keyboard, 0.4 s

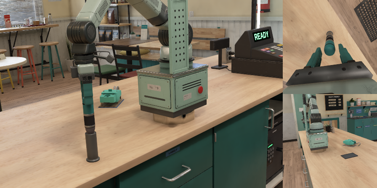R -200 326 1204, 0 100 0, 27 0 -96, 56. Camera 552, -1 26 97, 100 5 0

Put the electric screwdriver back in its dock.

> r39
